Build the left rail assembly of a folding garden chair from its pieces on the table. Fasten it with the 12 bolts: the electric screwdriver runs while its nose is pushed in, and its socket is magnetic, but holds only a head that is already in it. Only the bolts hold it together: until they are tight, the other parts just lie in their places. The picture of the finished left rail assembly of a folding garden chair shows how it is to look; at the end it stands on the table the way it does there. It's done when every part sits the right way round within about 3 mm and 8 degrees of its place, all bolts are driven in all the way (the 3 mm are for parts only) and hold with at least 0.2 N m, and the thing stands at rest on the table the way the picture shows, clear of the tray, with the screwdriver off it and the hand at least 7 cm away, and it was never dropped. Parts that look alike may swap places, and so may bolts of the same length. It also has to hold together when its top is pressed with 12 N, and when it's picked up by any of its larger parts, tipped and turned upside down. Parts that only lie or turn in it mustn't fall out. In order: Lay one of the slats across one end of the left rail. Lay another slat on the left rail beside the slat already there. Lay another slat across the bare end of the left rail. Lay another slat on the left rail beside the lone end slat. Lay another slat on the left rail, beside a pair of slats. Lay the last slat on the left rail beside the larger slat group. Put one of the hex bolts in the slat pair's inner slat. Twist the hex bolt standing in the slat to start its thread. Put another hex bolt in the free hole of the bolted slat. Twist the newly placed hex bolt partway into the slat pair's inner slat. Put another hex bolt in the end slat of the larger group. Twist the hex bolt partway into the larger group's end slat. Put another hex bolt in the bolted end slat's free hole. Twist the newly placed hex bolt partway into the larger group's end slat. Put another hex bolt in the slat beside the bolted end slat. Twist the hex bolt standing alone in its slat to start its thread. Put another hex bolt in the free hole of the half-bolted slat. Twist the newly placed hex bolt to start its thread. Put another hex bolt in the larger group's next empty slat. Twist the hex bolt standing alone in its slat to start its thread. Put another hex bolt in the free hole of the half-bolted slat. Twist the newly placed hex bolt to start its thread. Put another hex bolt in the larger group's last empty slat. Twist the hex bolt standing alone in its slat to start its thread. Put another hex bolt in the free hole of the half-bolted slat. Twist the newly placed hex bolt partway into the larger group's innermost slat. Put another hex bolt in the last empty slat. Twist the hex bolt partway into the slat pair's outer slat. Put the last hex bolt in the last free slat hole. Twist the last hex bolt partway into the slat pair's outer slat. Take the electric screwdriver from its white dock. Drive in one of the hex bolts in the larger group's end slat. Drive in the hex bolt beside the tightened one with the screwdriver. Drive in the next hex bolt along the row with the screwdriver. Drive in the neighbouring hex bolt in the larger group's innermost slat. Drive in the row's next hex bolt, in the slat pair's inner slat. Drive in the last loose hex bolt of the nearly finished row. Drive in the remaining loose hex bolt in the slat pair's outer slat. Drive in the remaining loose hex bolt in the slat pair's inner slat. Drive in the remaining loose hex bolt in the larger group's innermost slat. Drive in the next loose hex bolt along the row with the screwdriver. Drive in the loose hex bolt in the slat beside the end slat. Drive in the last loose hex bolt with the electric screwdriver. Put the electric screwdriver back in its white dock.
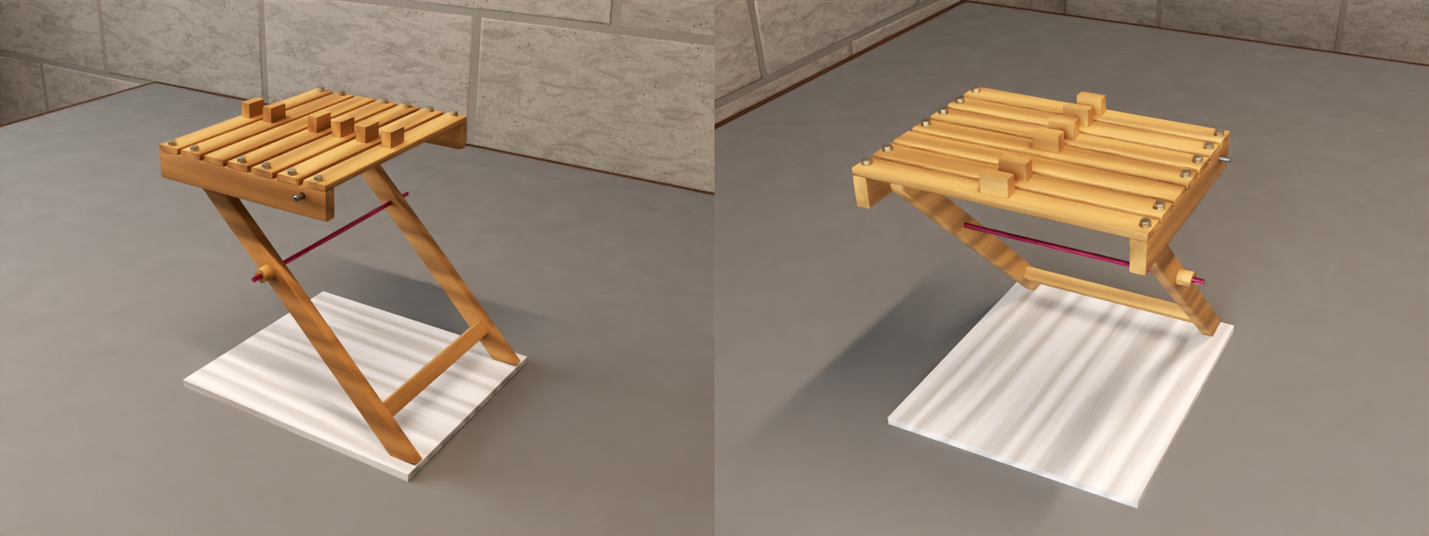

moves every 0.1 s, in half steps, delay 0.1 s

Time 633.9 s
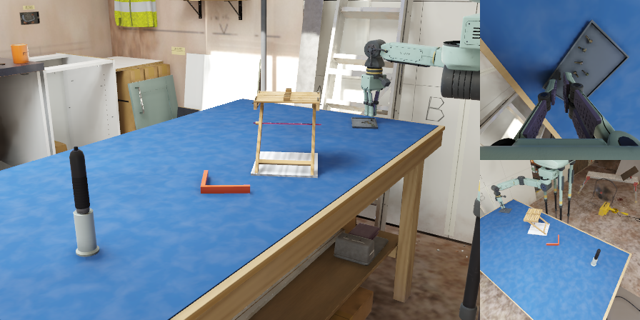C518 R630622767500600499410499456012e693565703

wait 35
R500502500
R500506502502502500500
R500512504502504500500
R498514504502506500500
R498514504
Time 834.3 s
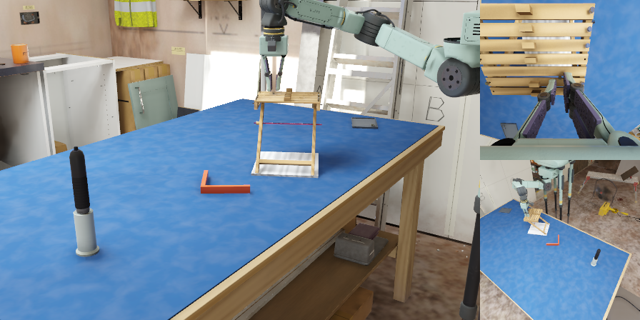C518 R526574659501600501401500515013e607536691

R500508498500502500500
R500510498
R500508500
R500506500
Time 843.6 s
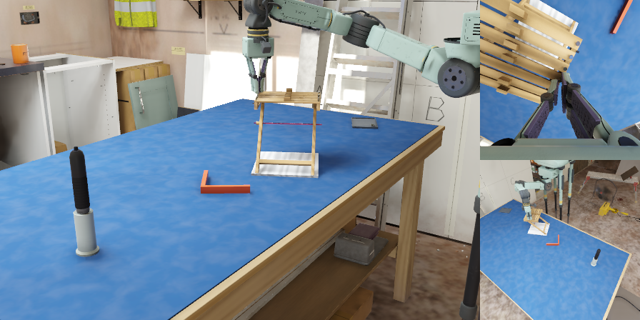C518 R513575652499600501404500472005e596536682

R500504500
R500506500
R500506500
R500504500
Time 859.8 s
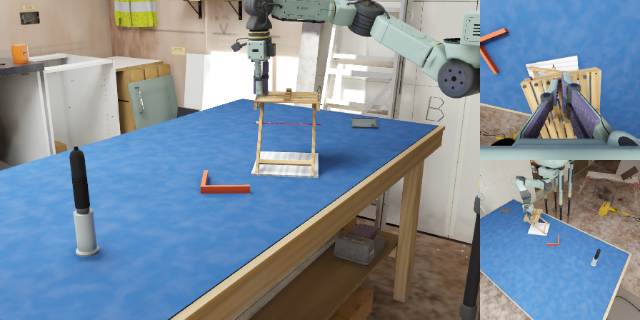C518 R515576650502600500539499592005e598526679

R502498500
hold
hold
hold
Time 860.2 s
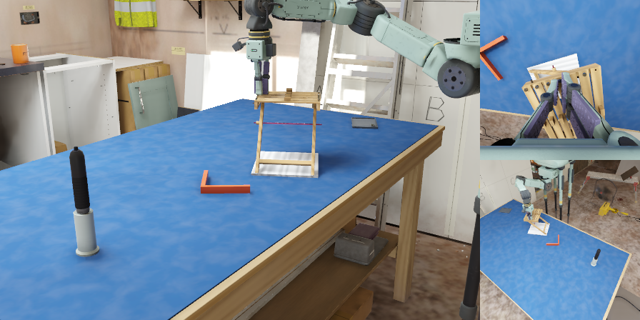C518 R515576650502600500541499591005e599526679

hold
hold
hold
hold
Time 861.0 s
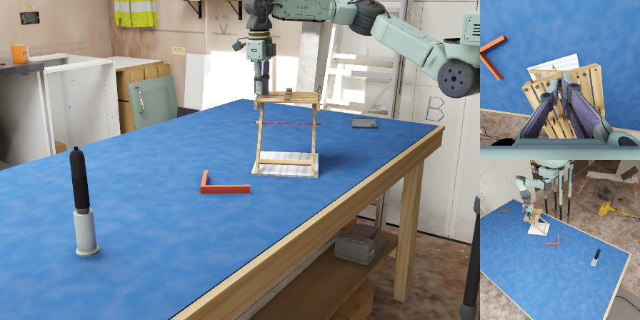C518 R515576650502600500541499591005e598527680

R500500500500500500506
hold
hold
hold
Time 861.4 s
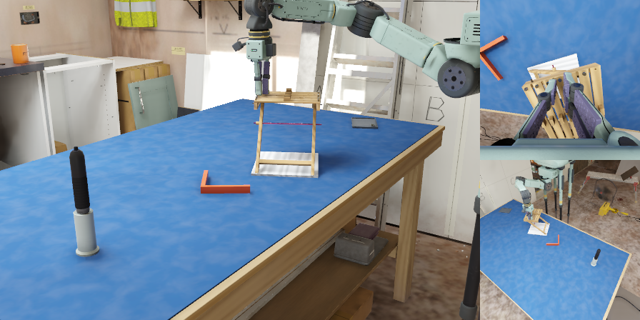C518 R515576650502600500541499591012e598527680

hold
hold
hold
hold
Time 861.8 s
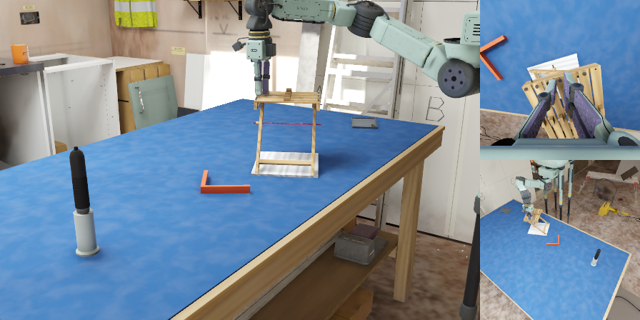C518 R515576650502600500541499591012e598527680

hold
hold
R500500500500500500488
hold
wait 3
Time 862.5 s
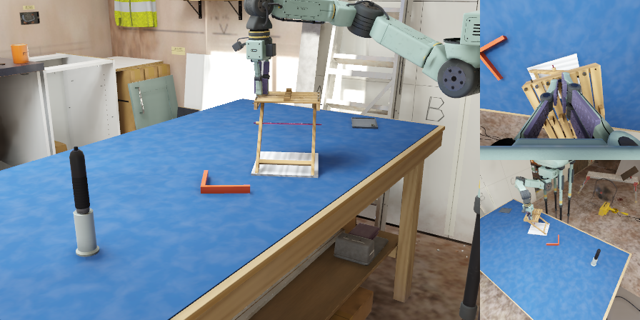C518 R515576650502600500541499591005e598527680

hold
hold
hold
R500496500
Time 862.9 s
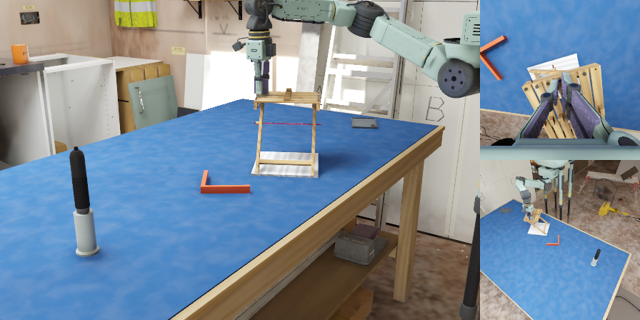C518 R515576650502600500541499591005e598527680

hold
hold
hold
hold
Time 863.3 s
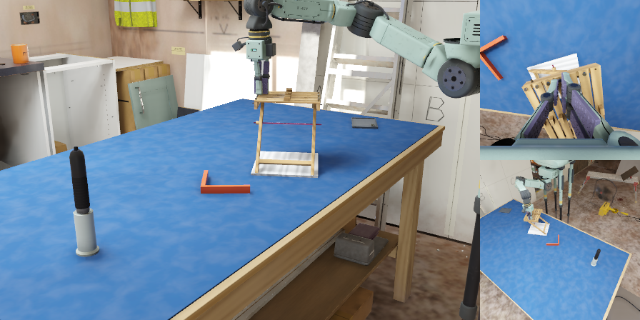C518 R515576650502600500541499591005e598527680

hold
hold
hold
hold
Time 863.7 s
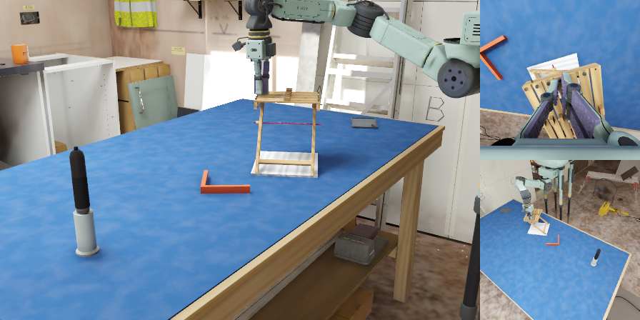C518 R515576650502600500541499591005e598527680

R498500500
hold
R500500500
R502500500500500500514
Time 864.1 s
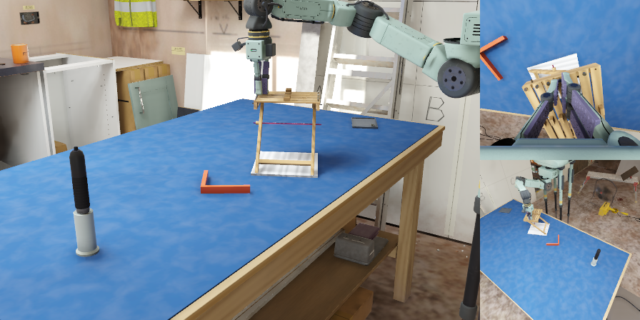C518 R515576650502600500541499591005e598527680

R502500498500500500506
hold
R500500500
hold
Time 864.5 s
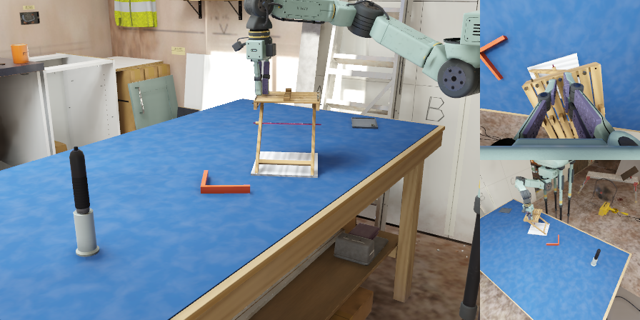C518 R515576649502600500541499591012e598527680

hold
hold
hold
hold
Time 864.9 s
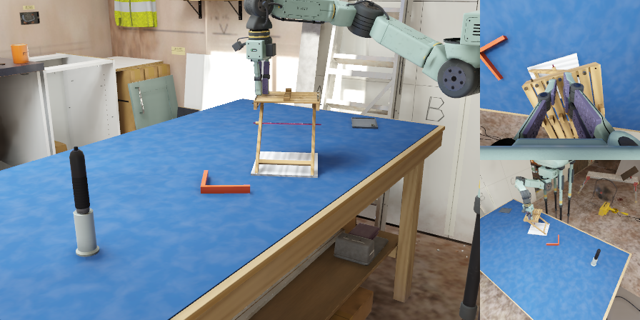C518 R515576649502600500541499591012e598527680

hold
hold
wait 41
R500498500
R500492498
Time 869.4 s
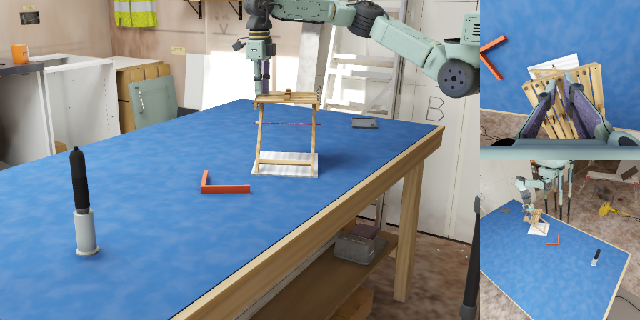C518 R515576649502600500541499591012e598527680

R502486500
R506480504500500500503
R518478516
R532478528500498500500
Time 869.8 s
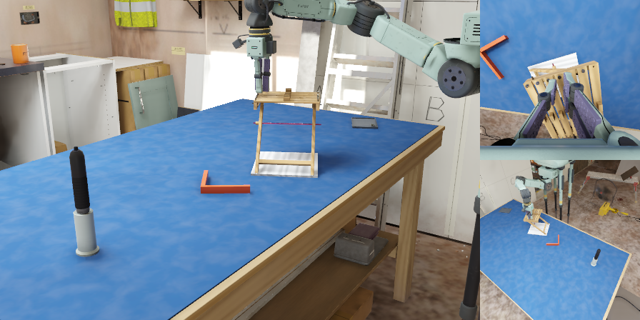C518 R516573650502600500541499591014e600526680

R550484544500498500496
R566492556498496500500
R576500566
R580502568500496498500
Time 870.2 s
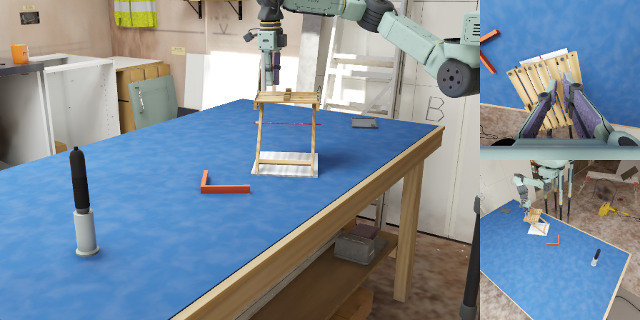C518 R528570660501600500539500592012e614524690

R582502568500496498500e584506548
R580500566500496500500
R578508568500496500500
R576518568500494498500
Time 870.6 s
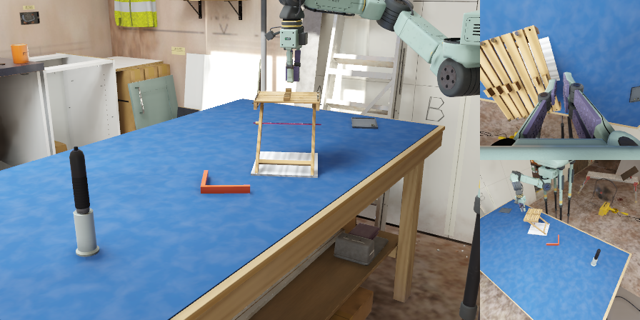C518 R545570674501600500537500593012e632525699

R574530566
R574540564500496498500
R570542562500496500500
R570546562500496498500
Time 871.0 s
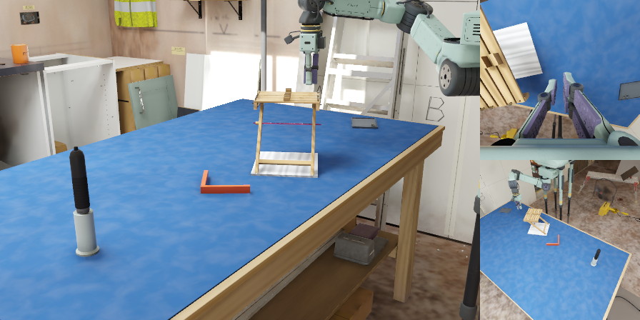C518 R559576686501600500534500594012e646528703

R572546562500496498500
R572546556500496500500
R572544556500496500500
R570546556
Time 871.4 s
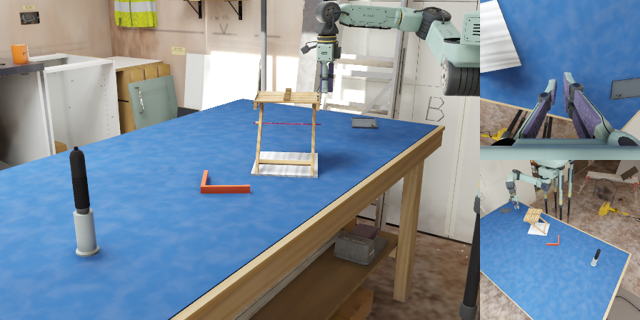C518 R576587700501600500531500595012e667537706

R570548560500496498500
R570546562500496500500
R570544562500496500500
R572544562500496500500
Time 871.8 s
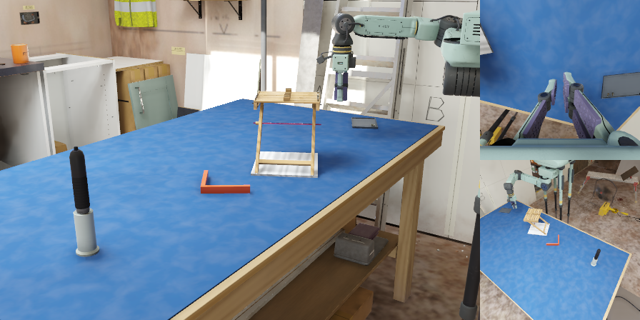C518 R589595711501600499528500596012e678542706

R576546562
R574542560502496500500
R574546560e556536482
R574550560500496500500
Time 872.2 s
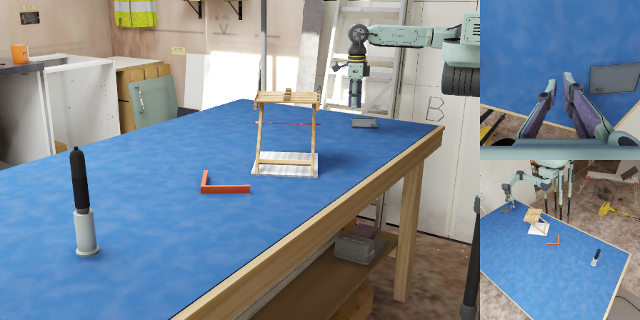C518 R607606725500600500525500597012e695551701

R574552562500496500500
R570548562502496500500
R564542556
R558536550500496498500
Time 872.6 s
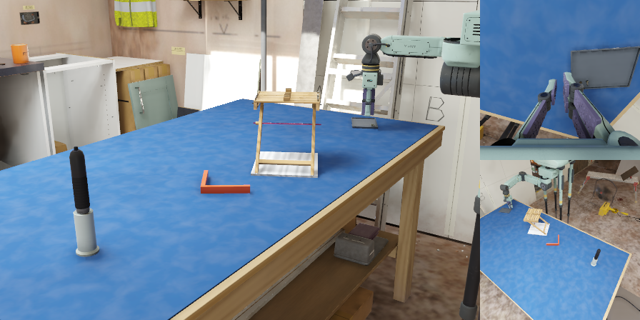C518 R620615736500600499523501597012e702556698

R544528536
R528520522
R514510512502500500500
hold
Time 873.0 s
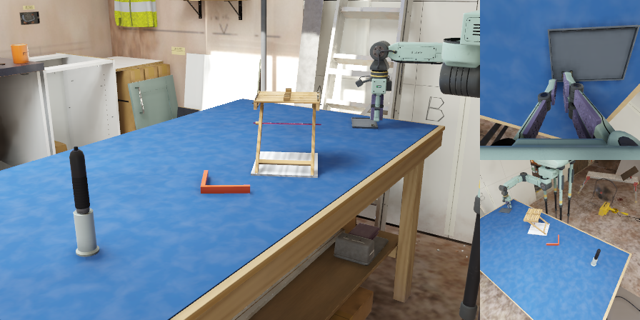C518 R630622744501600499521501598012e706559696

hold
hold
R500500500
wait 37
R500500500500498500511
R498500500500490500500
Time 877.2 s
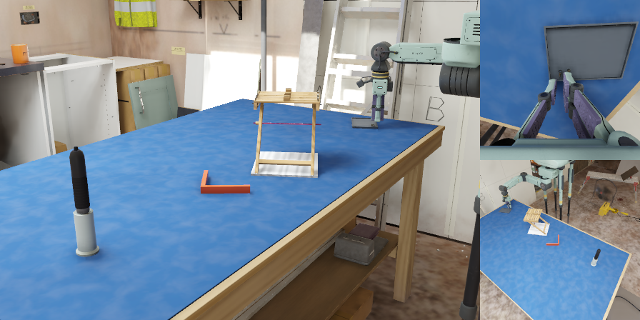C518 R630622745501600500521500598012e706559696

R498500500500480500500
R496502500500464500500
R494502502500448500500
R492502502500438500500
